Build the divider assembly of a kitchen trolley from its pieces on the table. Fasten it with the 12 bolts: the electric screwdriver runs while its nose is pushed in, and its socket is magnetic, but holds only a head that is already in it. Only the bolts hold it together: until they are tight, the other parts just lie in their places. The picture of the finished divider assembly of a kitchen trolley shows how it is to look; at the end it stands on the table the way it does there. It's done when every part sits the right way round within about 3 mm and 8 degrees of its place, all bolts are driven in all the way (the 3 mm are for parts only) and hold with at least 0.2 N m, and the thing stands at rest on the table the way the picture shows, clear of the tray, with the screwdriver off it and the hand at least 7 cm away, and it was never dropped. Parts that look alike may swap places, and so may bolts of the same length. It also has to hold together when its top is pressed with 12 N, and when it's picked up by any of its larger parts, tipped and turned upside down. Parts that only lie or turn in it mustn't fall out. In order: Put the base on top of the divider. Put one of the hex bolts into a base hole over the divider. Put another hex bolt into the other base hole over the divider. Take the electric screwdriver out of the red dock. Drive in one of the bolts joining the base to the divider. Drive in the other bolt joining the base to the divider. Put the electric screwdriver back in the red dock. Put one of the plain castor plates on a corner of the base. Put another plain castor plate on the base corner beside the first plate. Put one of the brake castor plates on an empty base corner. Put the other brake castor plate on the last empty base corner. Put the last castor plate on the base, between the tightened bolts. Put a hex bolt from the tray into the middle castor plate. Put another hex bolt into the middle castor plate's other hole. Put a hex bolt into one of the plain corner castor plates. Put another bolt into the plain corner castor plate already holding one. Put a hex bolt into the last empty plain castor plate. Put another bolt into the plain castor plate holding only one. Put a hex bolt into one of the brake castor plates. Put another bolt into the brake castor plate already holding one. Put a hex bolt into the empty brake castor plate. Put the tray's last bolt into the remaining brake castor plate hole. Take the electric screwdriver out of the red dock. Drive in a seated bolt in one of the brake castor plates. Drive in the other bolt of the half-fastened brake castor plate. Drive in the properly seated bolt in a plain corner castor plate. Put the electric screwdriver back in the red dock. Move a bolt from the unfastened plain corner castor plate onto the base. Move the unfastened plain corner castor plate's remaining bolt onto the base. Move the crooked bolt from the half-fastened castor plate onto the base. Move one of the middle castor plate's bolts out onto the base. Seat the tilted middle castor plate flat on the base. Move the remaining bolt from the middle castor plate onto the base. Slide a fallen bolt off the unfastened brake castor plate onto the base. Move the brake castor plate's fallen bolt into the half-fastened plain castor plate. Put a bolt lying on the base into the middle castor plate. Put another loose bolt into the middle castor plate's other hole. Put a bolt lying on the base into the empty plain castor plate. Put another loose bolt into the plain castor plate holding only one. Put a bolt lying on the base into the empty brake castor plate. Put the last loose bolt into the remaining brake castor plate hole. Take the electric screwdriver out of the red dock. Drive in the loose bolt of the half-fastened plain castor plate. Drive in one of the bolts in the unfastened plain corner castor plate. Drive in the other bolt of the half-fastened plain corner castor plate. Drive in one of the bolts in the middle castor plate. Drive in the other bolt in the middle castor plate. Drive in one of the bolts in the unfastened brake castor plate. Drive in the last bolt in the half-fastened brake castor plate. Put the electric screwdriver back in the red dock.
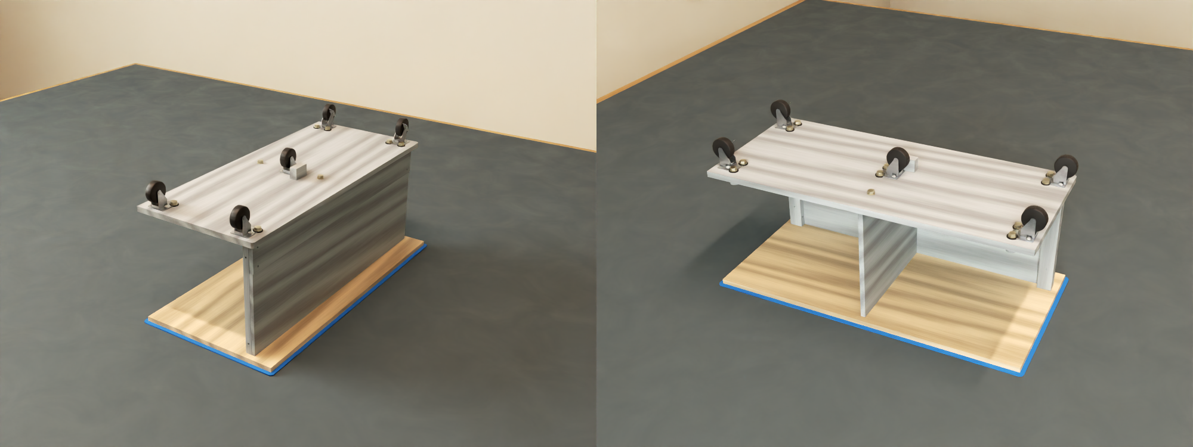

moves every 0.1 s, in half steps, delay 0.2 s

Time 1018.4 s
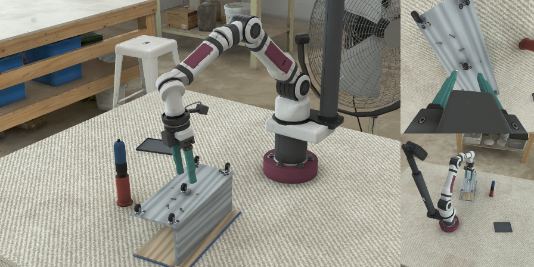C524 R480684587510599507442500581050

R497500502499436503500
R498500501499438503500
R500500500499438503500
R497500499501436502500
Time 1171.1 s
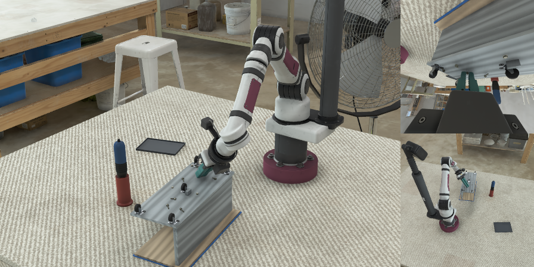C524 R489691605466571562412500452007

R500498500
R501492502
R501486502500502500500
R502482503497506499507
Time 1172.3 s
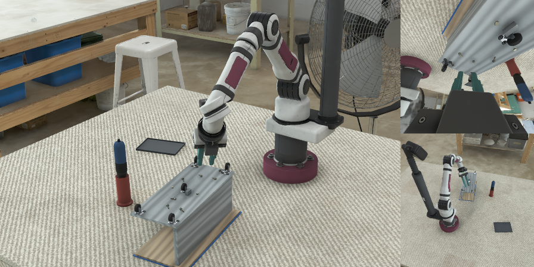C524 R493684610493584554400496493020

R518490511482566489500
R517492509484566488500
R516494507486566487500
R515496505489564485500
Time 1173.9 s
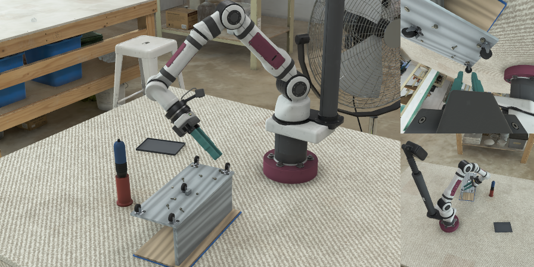C524 R502683614565565460532525592020

R501508497501546462500
R502506499502536467500
R502506499500526477500
R500504500499516487500
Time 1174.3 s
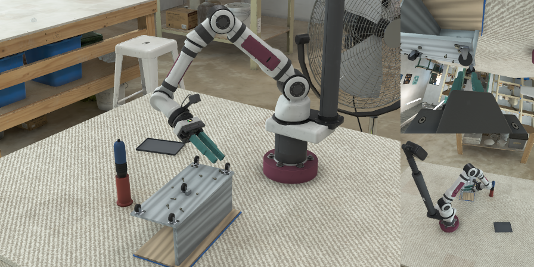C524 R503685613561546436568509572020

hold
R500500500502502499500
hold
hold
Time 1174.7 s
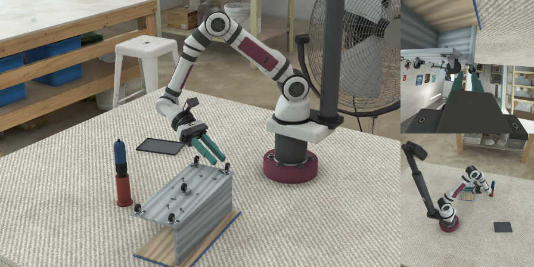C524 R503686613557539428578500562020

hold
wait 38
R501504497500498500500
R501510495500498500494
R501516495500498500500
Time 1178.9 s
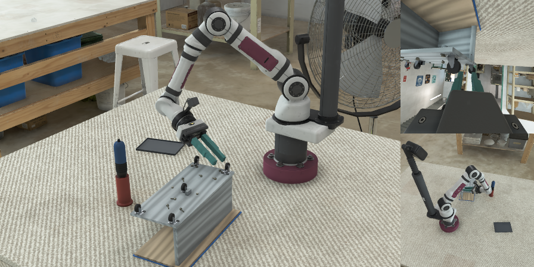C524 R503686613557540428578500562020

R500518493500498500500
R502518492500498500496
R501514495
R501510497
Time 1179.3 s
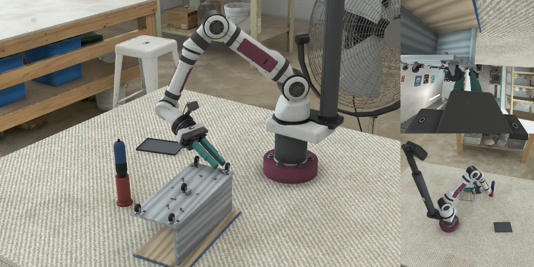C524 R503689612559540429577500564014

hold
hold
hold
R500500500500500500497
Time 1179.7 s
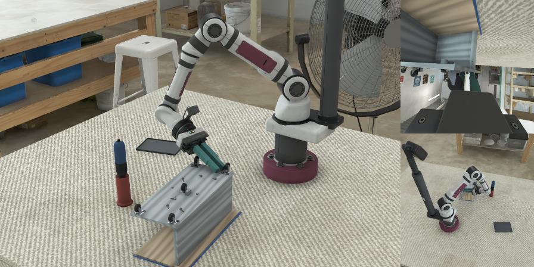C524 R503691611559540430577500564011

R500500500500500500497
R500500500500500500497
hold
hold
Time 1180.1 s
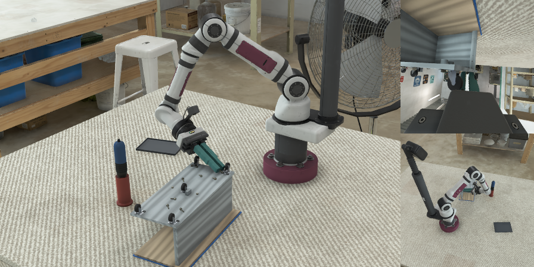C524 R503691611559540429577500564007

R500500500500500500497
hold
hold
hold
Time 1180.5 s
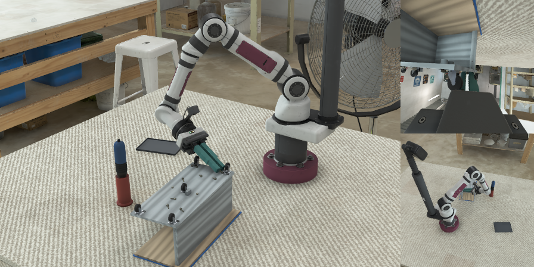C524 R503691611559540429577500564006

hold
hold
hold
hold
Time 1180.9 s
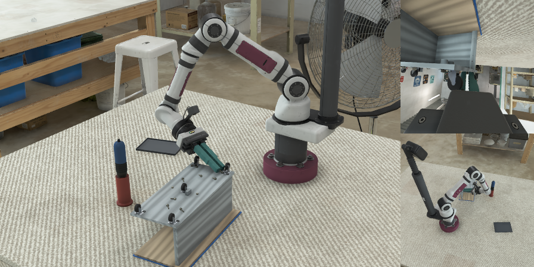C524 R503691611559540429577500564006

hold
hold
hold
hold
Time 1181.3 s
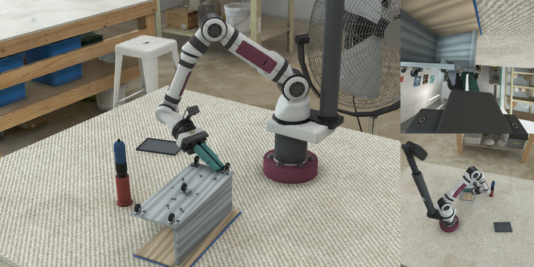C524 R503691611559540429577500564006

hold
hold
hold
hold
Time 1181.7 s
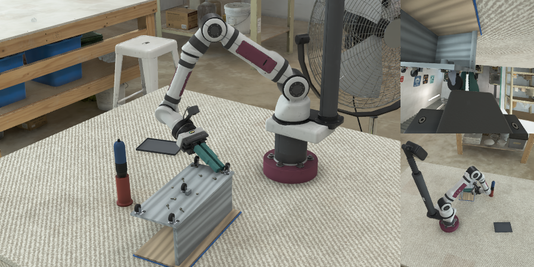C524 R503691611559540429577500564006

hold
hold
hold
hold
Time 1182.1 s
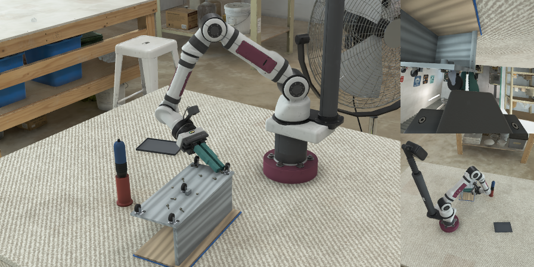C524 R503691611559540429577500564006

hold
hold
hold
hold
